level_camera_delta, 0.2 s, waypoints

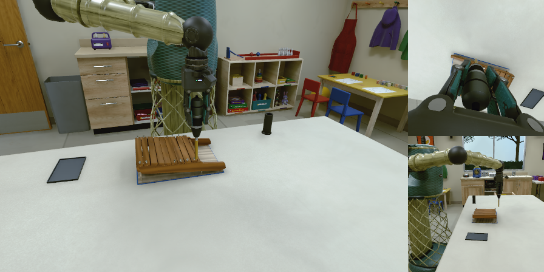R -17 282 696, 0 100 0, -97 0 -25, 35. Base. Camera 517, 1 45 89, 100 -2 0

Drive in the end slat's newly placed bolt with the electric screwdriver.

R495500517500500500490 B500500500
